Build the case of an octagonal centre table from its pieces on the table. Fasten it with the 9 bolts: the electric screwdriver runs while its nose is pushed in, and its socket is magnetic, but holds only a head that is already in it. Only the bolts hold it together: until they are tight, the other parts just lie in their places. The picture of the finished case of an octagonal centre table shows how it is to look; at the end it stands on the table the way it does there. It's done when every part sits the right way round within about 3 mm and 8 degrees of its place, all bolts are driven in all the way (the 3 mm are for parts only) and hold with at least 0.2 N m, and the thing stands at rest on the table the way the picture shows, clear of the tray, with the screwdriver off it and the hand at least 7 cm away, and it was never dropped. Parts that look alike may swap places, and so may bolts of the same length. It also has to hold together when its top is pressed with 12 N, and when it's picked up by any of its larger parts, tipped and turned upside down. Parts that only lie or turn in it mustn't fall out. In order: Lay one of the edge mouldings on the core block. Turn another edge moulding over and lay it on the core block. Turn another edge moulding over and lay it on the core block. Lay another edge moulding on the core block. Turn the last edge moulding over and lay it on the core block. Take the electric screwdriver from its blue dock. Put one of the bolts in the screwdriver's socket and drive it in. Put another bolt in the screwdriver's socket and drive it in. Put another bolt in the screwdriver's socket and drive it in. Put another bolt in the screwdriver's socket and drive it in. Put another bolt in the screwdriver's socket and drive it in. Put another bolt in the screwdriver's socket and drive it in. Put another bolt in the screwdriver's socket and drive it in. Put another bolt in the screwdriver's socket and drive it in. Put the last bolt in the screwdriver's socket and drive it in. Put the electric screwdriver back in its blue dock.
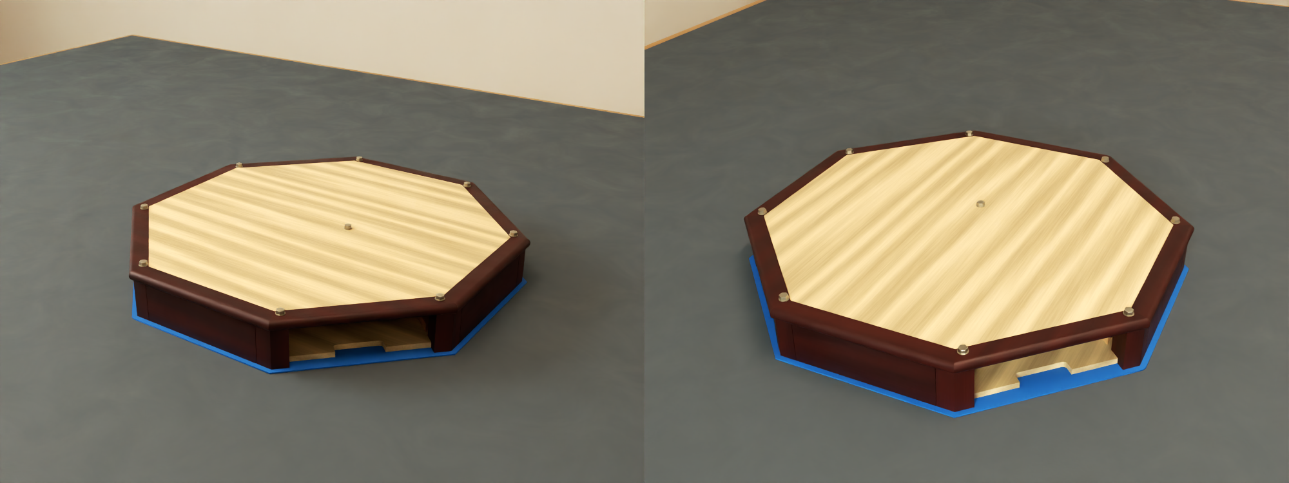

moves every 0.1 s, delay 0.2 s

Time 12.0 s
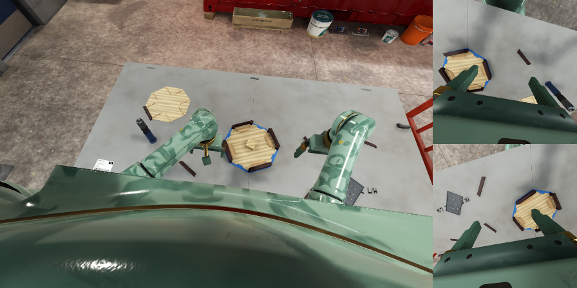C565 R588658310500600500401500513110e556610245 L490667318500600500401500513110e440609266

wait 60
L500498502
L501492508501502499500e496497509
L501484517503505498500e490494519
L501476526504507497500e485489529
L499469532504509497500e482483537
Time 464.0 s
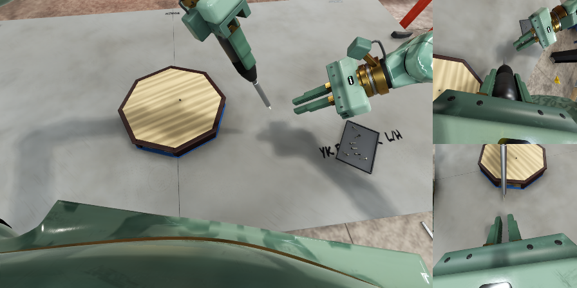C565 R549592316434574508485476596009e629532257 L509561322552585493545465418036e410527311

R524511497526464487500 L456499505501500509500
R525512497525462487500 L455500505501500509500
R527513498525460486500 L453500505502500509500
R526512497523459486500 L453501505501500509500
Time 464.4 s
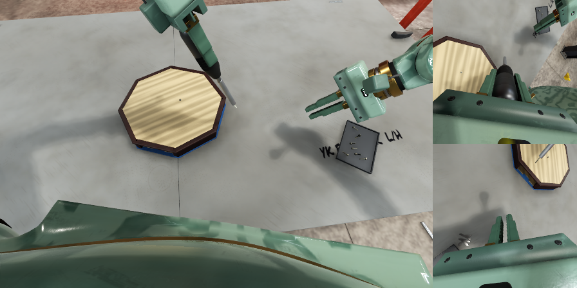C565 R560597316445583507435452559009e631534254 L490562324541591494549472417036e399524305

R525511497521460487500e502501497 L455501505501500509500
R525511498519460488500 L457501505501500509500e481492484
R525511498517459488500 L457501506501500509500
R525510497515458488500 L457500505501500509500
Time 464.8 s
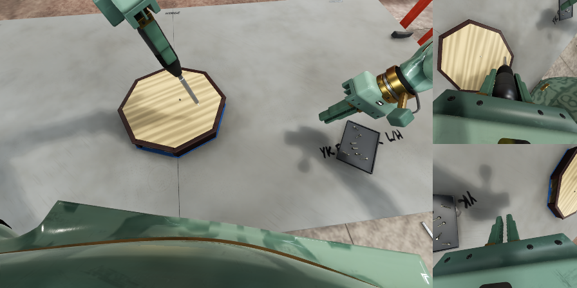C565 R571601315458590505409458495009e632535251 L471562326529596496552480417036e390520297

R525511497514458488500 L456502504501500509500
R525511498513458489500 L456503505501500509500
R525511498512457489500 L457503505502500509500
R525511497510456489500 L457503505502500509500
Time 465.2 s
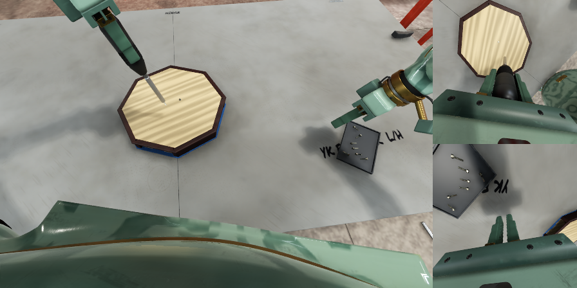C565 R582606314471596503427480434009e632537250 L452563328517599497554488417036e383519290

R525511497509456489500 L457503505501500508500
R525510497507456489500 L460504505501500508500
R525510497505456489500e500500499 L464506504501500508500
R525510497504457490500 L474507503501500506500
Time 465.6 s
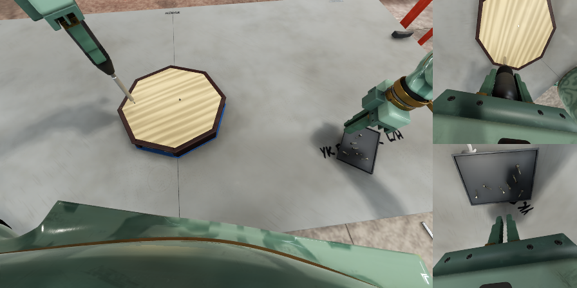C565 R593611313485599502482499402009e633539249 L434566330505600499555497417036e377519283

R524510498503458491500 L484508501
R520508498501466493500 L493506500500500502500
R513505498500477495500 L498502500
R507502498500488497500 L500500500
